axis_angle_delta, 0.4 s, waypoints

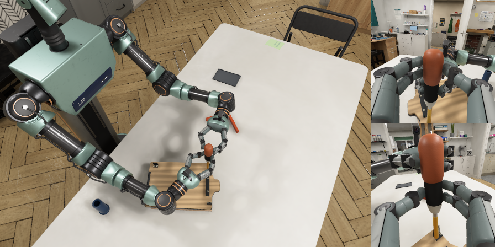R 650 12 216, 19 98 3, 98 -19 -1, 23, tips 0 -19 143, 12 20 145, -12 21 145. L 650 26 266, 15 -99 0, -99 -15 2, 27, tips 0 22 144, 12 -22 146, -12 -22 146. Base. Camera 831 -374 1088, -32 46 -83, 86 51 -5

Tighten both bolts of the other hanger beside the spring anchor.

right position: -0.1 0.6 -0.6; rotation: -1.00 -0.02 -0.02 0.8; gripper: 0.8; thumb: 0.0 2.7 -1.3; index: 0.0 -2.4 -1.0; middle: 0.0 -2.0 -0.9
left position: 0.1 0.5 -0.4; rotation: 0.96 0.08 -0.28 0.4; gripper: 1.2; thumb: 0.0 -3.2 -1.6; index: 0.0 2.4 -0.9; middle: 0.0 2.7 -1.2
base: 0.0 -0.1 0.0
